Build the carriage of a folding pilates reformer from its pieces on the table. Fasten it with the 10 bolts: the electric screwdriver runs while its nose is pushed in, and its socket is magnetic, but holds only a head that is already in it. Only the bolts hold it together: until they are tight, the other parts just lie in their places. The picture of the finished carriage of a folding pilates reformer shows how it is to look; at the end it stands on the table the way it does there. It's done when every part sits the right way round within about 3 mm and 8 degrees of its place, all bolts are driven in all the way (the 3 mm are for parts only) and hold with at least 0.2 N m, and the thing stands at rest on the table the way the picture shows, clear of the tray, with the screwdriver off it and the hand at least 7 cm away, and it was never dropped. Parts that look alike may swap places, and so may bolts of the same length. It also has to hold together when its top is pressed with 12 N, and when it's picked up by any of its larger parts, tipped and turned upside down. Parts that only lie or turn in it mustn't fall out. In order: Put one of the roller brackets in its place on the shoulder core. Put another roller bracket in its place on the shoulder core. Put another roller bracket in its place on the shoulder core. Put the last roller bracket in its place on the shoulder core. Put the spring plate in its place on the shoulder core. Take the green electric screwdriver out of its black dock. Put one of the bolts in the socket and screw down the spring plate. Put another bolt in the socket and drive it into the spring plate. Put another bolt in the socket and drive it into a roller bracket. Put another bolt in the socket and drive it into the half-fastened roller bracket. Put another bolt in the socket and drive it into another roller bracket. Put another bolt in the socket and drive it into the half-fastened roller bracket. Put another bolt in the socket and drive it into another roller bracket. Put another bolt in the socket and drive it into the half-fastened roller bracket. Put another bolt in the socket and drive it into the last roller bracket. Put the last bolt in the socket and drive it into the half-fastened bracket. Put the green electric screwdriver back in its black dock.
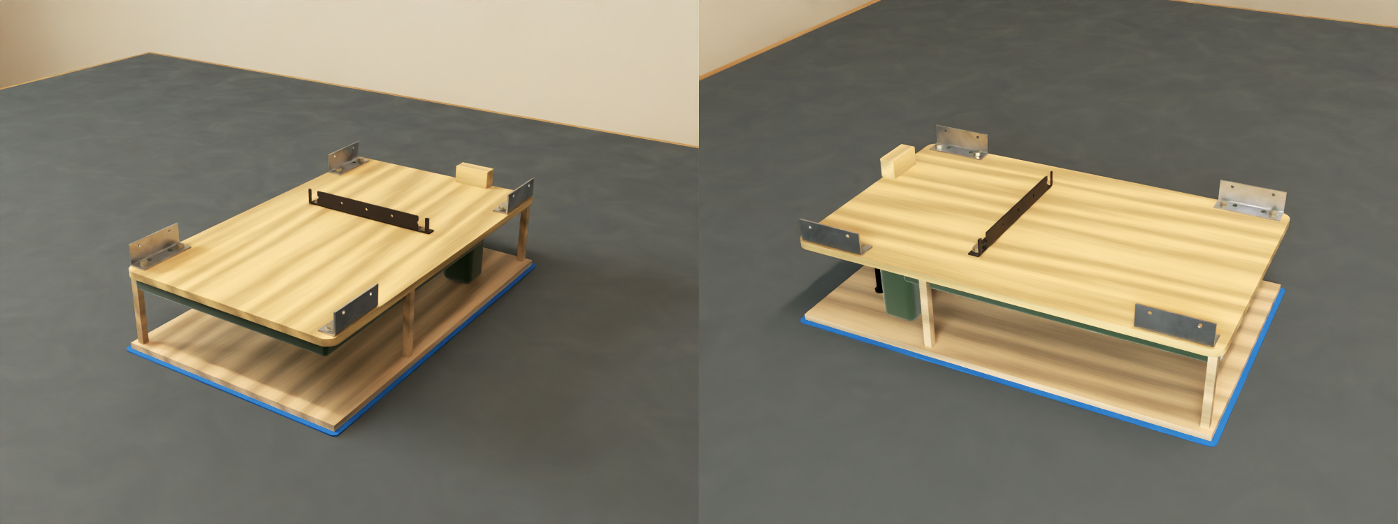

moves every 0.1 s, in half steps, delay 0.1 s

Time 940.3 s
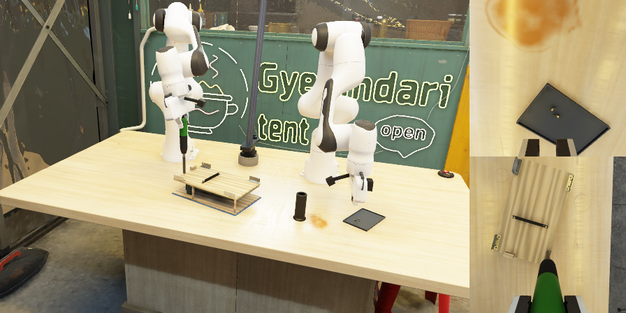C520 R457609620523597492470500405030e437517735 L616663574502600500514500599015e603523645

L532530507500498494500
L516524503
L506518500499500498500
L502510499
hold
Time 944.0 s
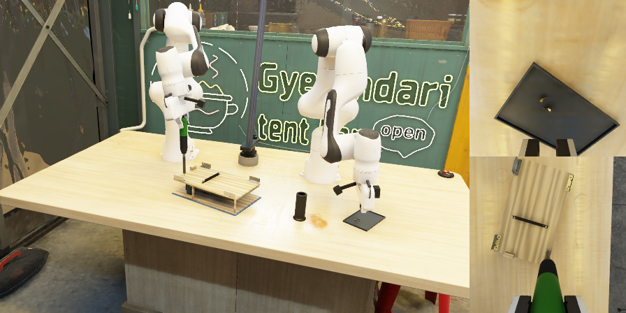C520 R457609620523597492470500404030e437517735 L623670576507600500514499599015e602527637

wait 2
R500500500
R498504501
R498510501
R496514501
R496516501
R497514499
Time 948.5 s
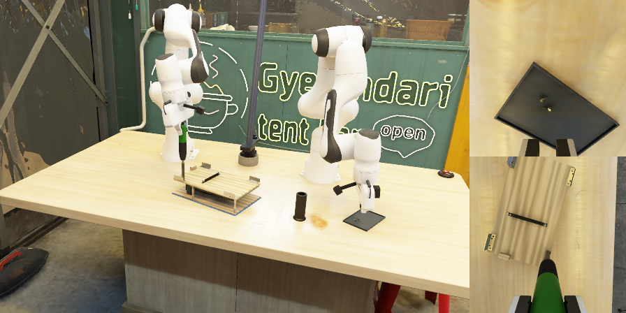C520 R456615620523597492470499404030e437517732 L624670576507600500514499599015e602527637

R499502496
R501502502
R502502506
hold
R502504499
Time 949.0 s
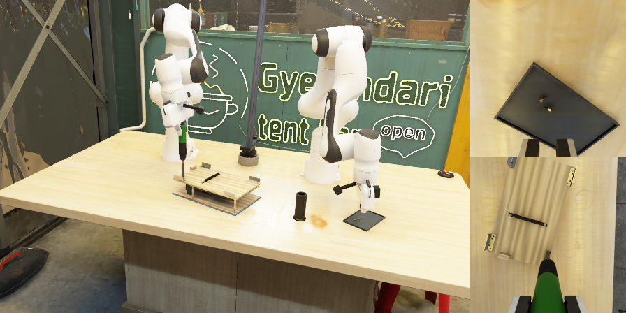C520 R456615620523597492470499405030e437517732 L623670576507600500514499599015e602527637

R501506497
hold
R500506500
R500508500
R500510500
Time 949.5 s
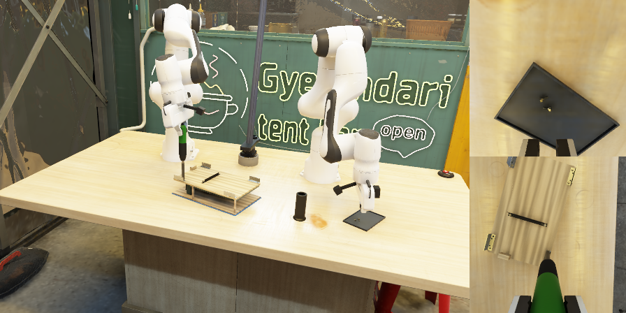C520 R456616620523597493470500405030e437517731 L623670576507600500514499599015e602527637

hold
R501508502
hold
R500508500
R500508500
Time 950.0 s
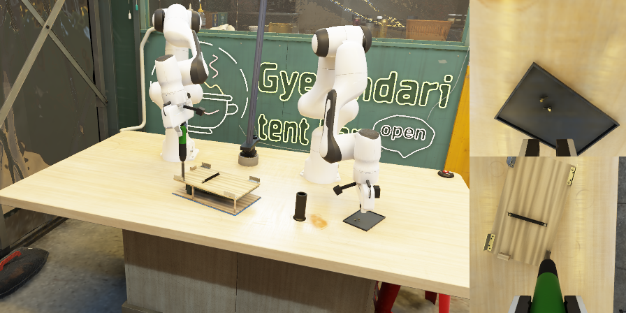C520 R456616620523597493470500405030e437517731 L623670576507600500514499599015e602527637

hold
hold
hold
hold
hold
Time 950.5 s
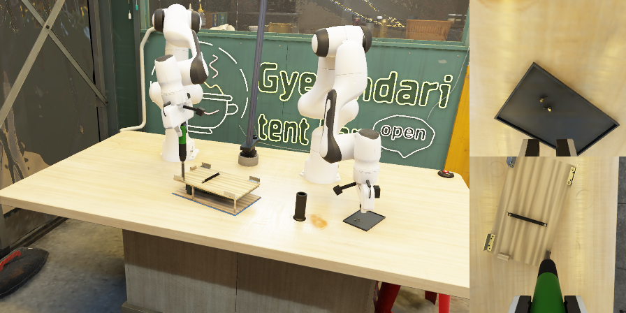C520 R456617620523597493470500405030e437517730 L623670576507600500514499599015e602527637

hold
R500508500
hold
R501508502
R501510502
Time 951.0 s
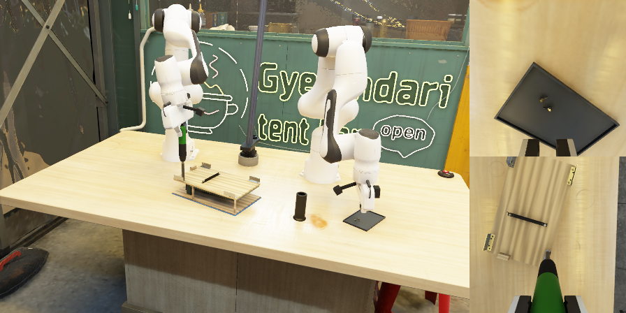C520 R456617620523597493470500405030e437517730 L623670576507600500514499599015e602527637

hold
hold
hold
hold
hold
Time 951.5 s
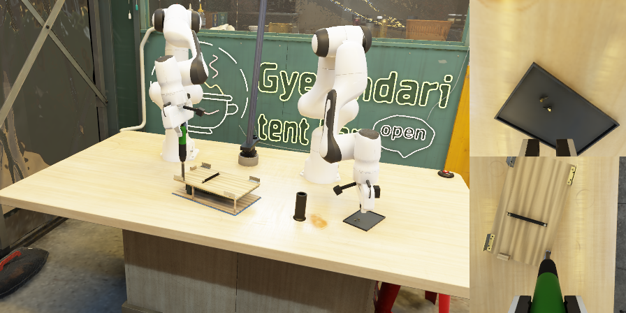C520 R456617620523597493470500405030e437517730 L623670576507600500514499599015e602527637

hold
hold
hold
hold
hold
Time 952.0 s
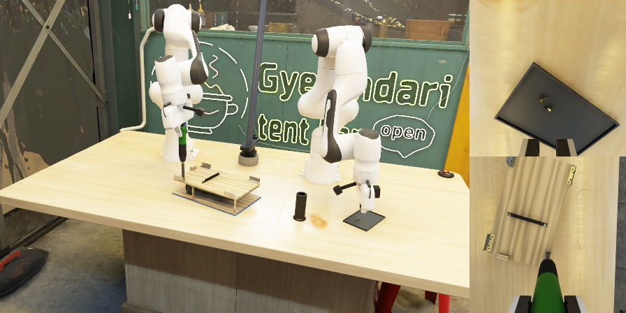C520 R456617620523597493470500405030e437517730 L623670576507600500514499599015e602527637

R500510500
hold
hold
hold
hold
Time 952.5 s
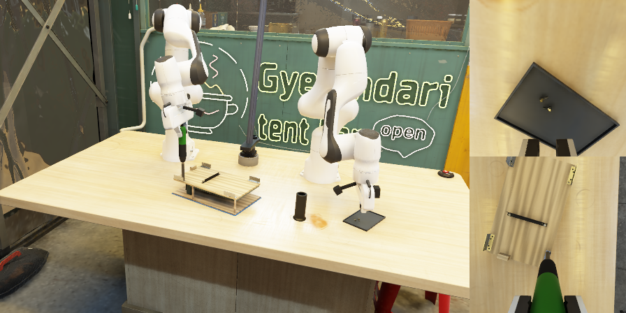C520 R456617620523597493470500405030e437517730 L623670576507600500514499599015e602527637

hold
hold
hold
hold
hold
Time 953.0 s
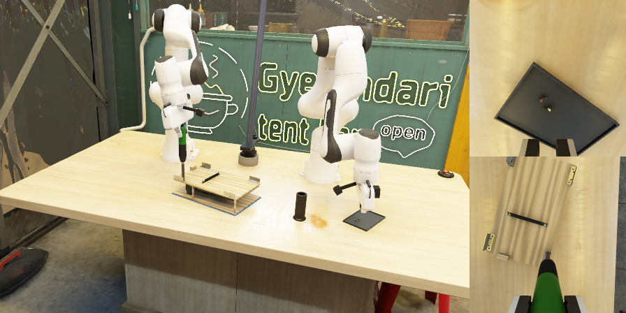C520 R456617620523597493470500404030e437517730 L623670576507600500514499599015e602527637

hold
hold
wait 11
R500506500
R500504500
R503498501
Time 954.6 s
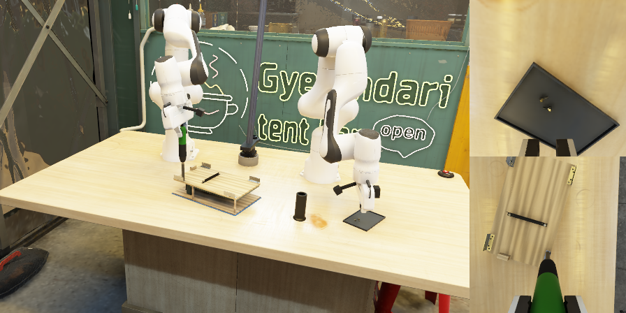C520 R456617620523597493470500404030e437517730 L623670576507600500514499599015e602527637

R503492501
R503480501
R501468502
R503458503
R501462502
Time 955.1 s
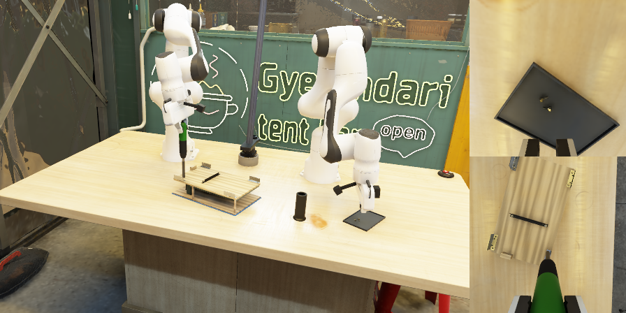C520 R456612620523597493470500405030e437517732 L623670576507600500514499599015e602527637

R501470502
R500478500
R500486500
hold
hold
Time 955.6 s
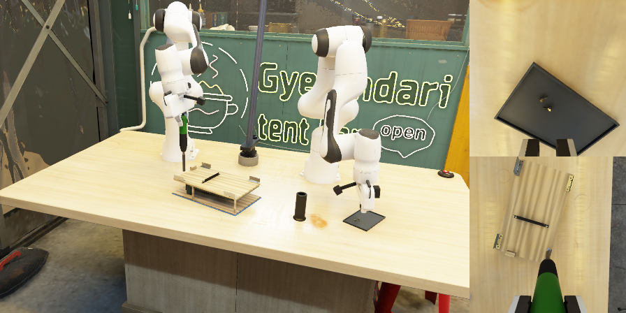C520 R456607621523597493470500404030e437517736 L623670576507600500514499599015e602527637

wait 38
L500508500
L500516500500498500500
L499528503500496500500
L500534500500494500500
L500536500
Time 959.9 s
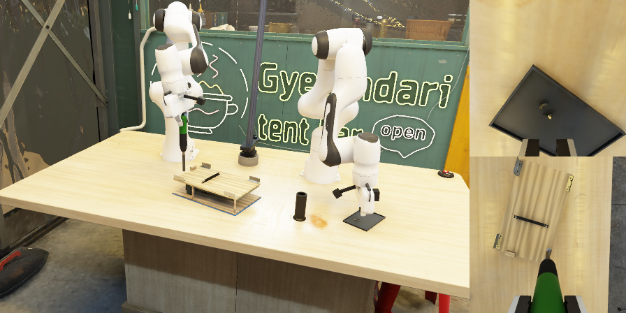C520 R456607621523597493470500405030e437517736 L623674576507600500512499599015e602529634

L499528498
L499518498
L500510500
L500504500
L500502500
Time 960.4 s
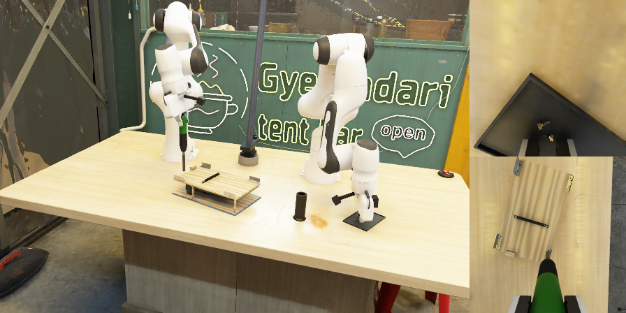C520 R456607621523597493470500405030e437517736 L623680576507600500511499599015e603533628

L500502500
L500504500
hold
L500502500
L500500500500500500497
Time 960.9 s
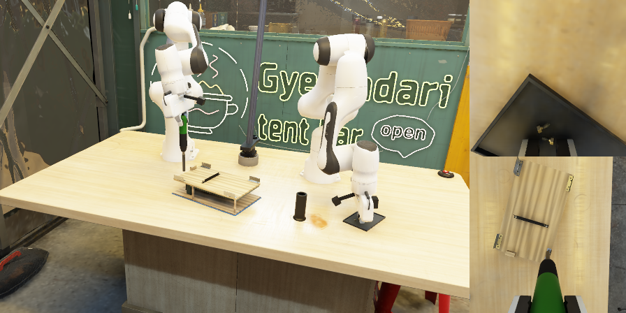C520 R456607621523597493470500405030e437517736 L623681576507600500511499599015e603534627

L500500500500500500508
hold
L498500501500500500497
hold
L500500500
L500500500500500500508
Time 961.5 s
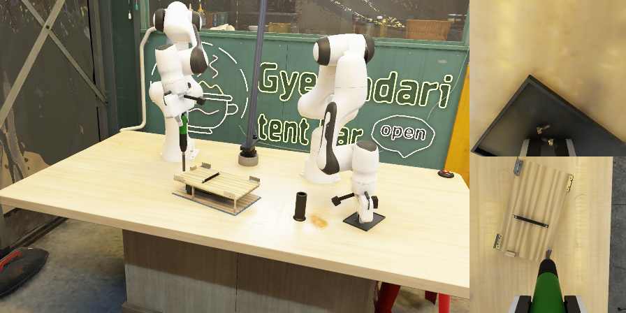C520 R456607621523597493470500405030e437517736 L623681576507600500511499599013e603534627

L500500500500500500497
hold
L500500500500500500497
L500500500500500500497
hold
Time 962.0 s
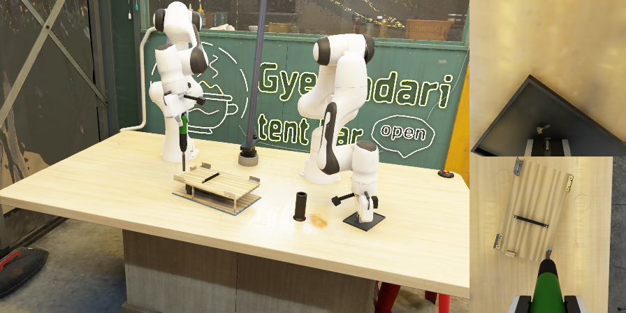C520 R456607621523597493470500405030e437517736 L623681576507600500511499599006e603534627

hold
L500500500500500500508
hold
hold
hold
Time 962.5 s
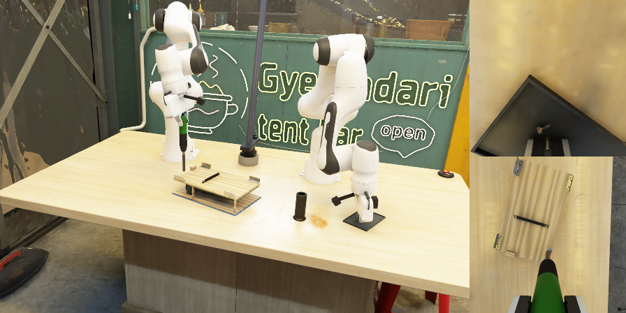C520 R456607621523597493470500405030e437517736 L623681576507600500511499599006e603534627

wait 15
L501498497
L506496494
L509496490
L511498490
L509500490
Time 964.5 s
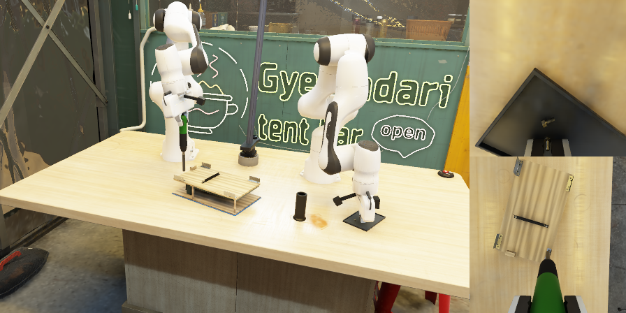C520 R456607621523597493470500405030e437517736 L624680575507600500511499599007e603534627

L508500493
L505502496
L503502497
L499502498
hold
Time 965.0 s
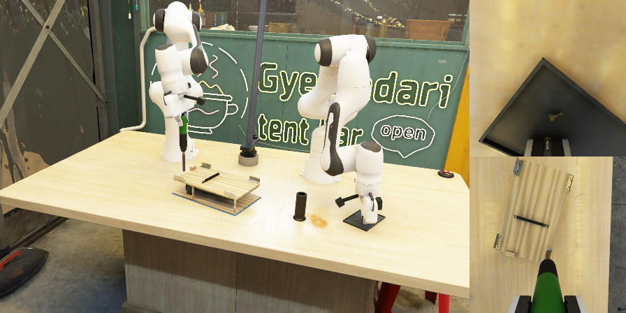C520 R456607621523597493470500405030e437517736 L626681573507600500511499599007e604534626

L500502500500500500514
L502500499500500500509
L500500500
hold
hold
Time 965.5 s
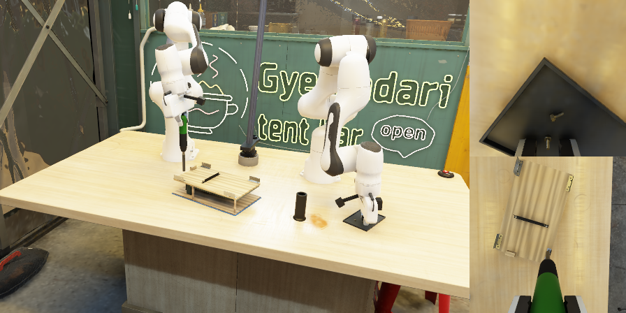C520 R456607621523597493470500405030e437517736 L626681573507600500511499599016e604535626

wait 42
L500494500
L500488500
L500482500500506500500
L500480500500512500500
L499480498500520500500
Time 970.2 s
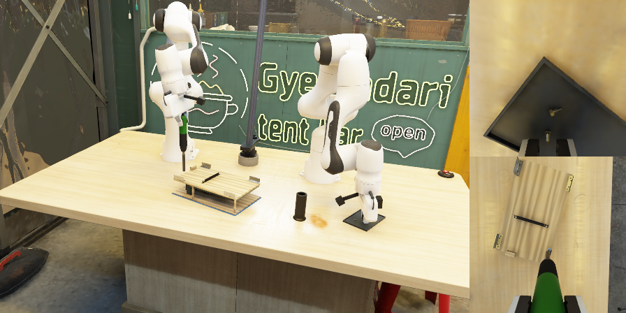C520 R456607621523597493470500405030e437517736 L626679573507600500511499599016e604533628

L497484499501526502503
L500490500501532502500
L499494498501536502500
L499494498499538503500
L497496499498538501497e508496505
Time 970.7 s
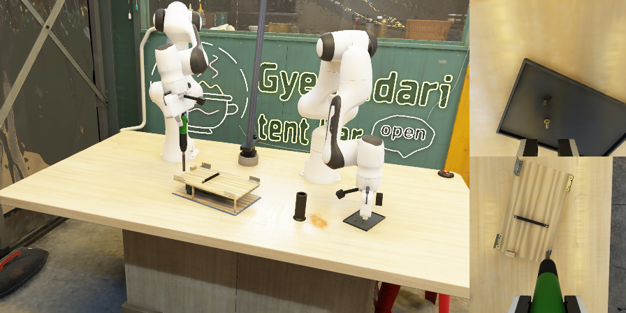C520 R456607621524597493470500405030e437517736 L626675573506600499537499593019e606530631

L499496498500536500500
L499496498500536500500
L501494497498536501497
L497496497498538501500
L497496497500536500500
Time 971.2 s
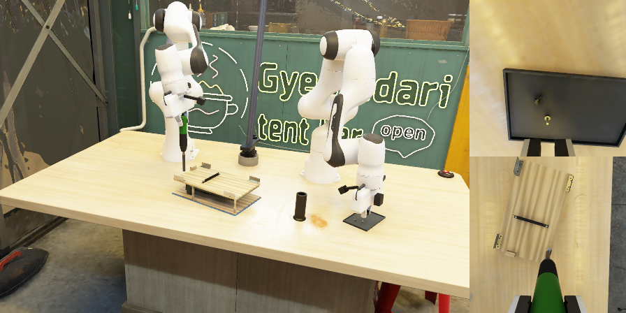C520 R456607621524597493470500404030e437517736 L625674573504600496567500574013e609530633

L497494497500536500500
L497494497498536501500
L500496500498536501500
L500496500498538501503
L499494498498538501497
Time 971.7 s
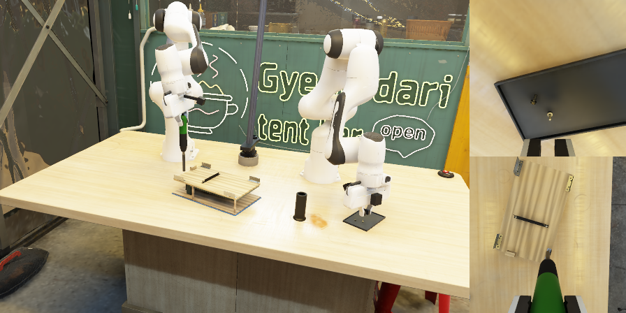C520 R456607621524597493470500405030e437517736 L625673572503600494588501547013e613529634

L499494496498536501500
L499496496497536499500
L499496496497536499500
L497496499497536499500
L499496498497534499500
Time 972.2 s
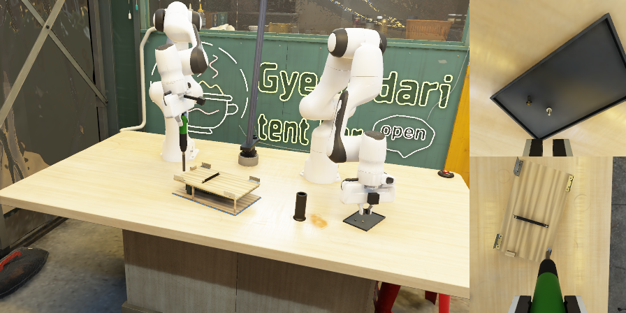C520 R456607621524597493470500405030e437517736 L624671572500600491599501513009e617528636

L500496500499528498500
L500498500500520500500
L499498498500512500500
L499500498500506500500
hold
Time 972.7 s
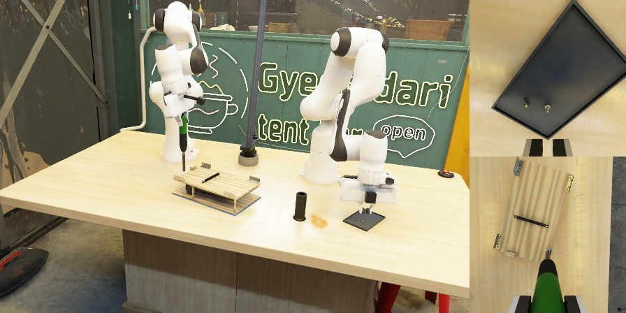C520 R456607621524597493470500405030e437517736 L624670571499600490600500490009e619528637

hold
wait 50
L501500502500496500500e491500499
L501500502500492500500
L500498500501484502500
L501498502501476502500
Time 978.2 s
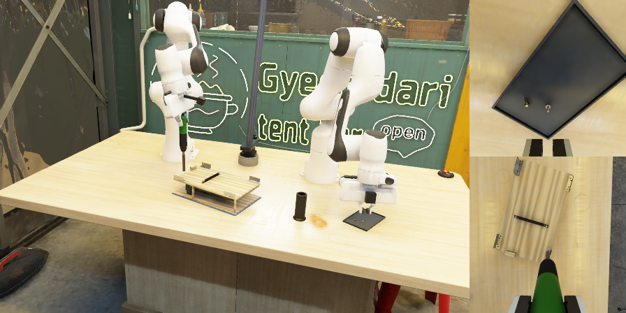C520 R456607621523597493470500405030e437517736 L624670571499600490600500492009e618528637

L499500503503470503500
L499500503503464503500
L501500502503462503500
L499500503503464503500
L501502502503464503500
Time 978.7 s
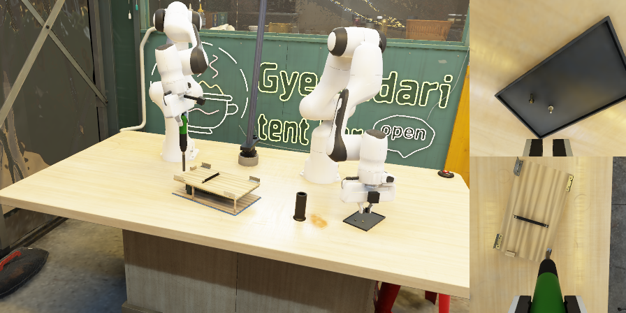C520 R456607621523597493470500405030e437517736 L624670572499600492598502521009e616528637

L499500503503464501500
L501500504503462501500
L501500502503464501500
L503500501503464503500
L501500502503464503500
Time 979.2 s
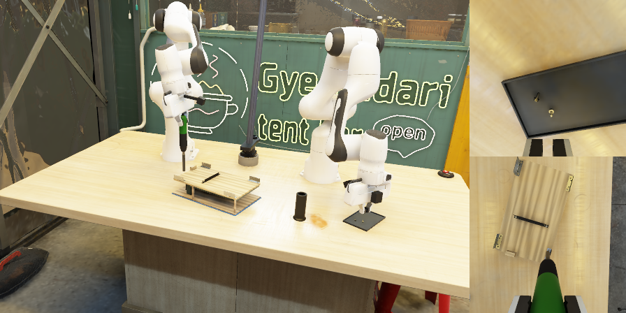C520 R456607621523597493470500405030e437517736 L624670572500600494585503553009e614528637

L501500502503462501500
L499500503503462501500
L499500503503464501500
L499500503503464501500
L499500503503464501500
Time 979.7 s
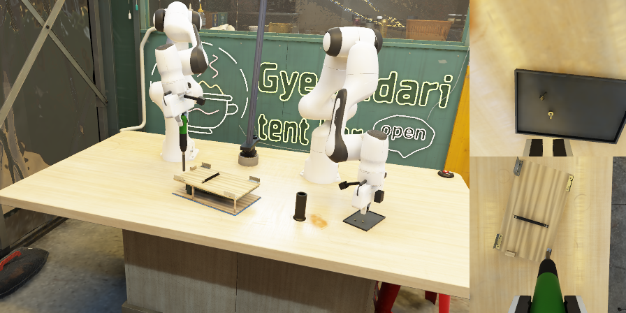C520 R456607621523597493470500405030e437517736 L624670573499600497561503579009e612527637

L499498503502462499500
L499498503504464499500
L501500502504464501500
L501500502503464501500
L501500502502464499500e485500499
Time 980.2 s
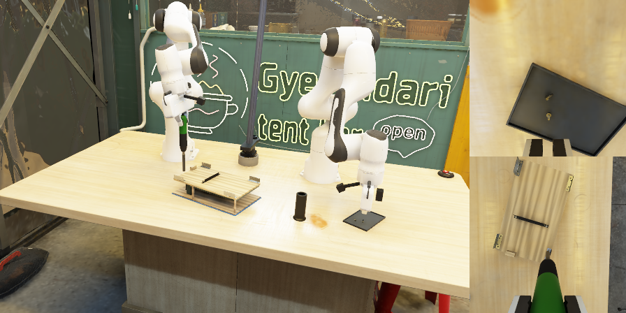C520 R456607621523597493470500405030e437517736 L624670573500600499530501595009e610527637

L501500502502464499500
L501500502502462499500
L501500502502462499500
L499500503504464499500
L501502502504464499500
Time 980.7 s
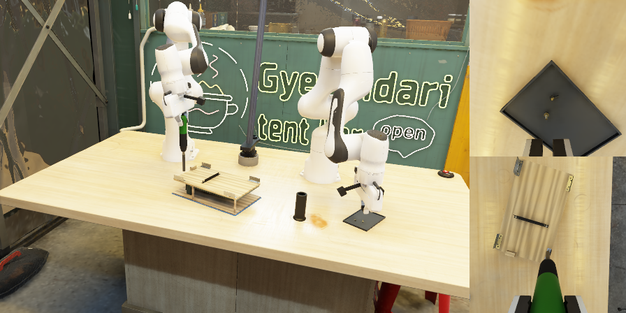C520 R456607621523597493470500405030e437517736 L624670574500600501495499600009e607527636

L501500502502464499500
L501500502502464499500
L499500503502464499500
L501500504504462499500
L501500504504462499500
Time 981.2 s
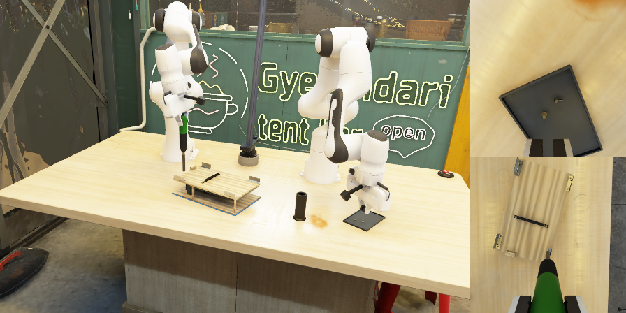C520 R456607621523597493470500405030e437517736 L624670574500600503465497594009e605528636

L501500502502464499500
L499500503501464497500
L499500503503464497500
L498500501504464499500
L501500502504464499500
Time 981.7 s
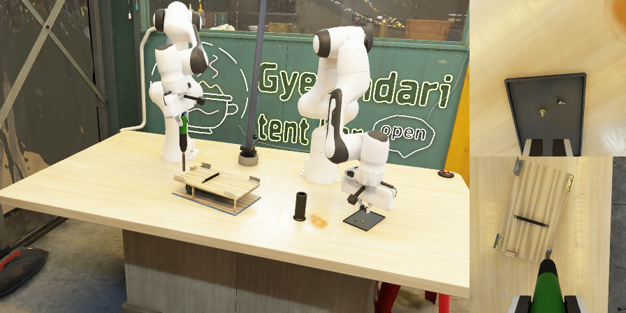C520 R456607621523597493470500405030e437517736 L624670575500600506432496573009e603528636

L501500502503464497500
L501500502503462497500
L501500502501462497500
L501500502501464497500
L499500503503464497500
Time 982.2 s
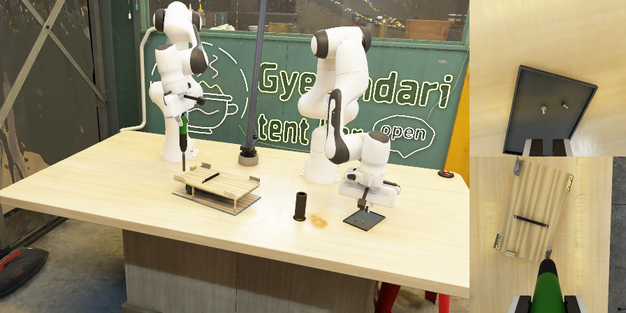C520 R456607621523597493470500405030e437517736 L625670575499600508411496545009e601528636

L499500503503464497500
L499500503502464495500
L501500502502468495500e485502499
L500498500501472497500
L500500500501480497500
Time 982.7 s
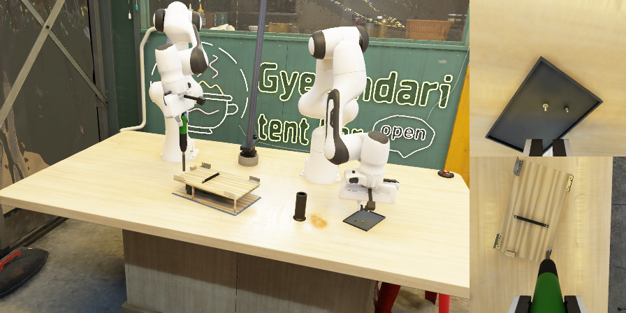C520 R456607621523597493470500405030e437517736 L625670576500599510401499513009e599528636

L500500500502488499500
L500500500502494499500
L502500499500498500500
hold
hold
